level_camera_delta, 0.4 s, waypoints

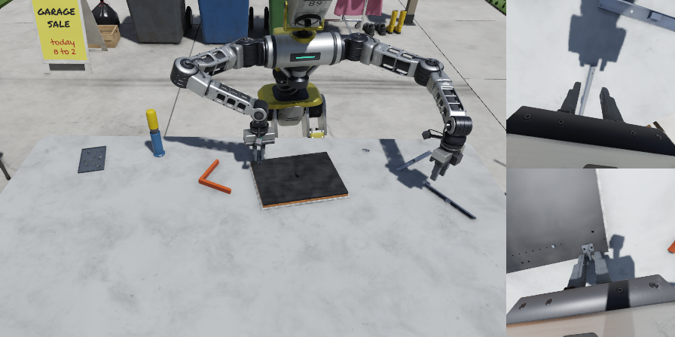R 24 944 1136, -1 100 -2, -98 -1 -19, 16. L 656 903 991, 0 100 -1, 83 0 56, 36. Base. Camera 978, 0 66 75, 100 0 0

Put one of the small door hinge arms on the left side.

R502494499500500500497 L500500500500500500500 B500500500
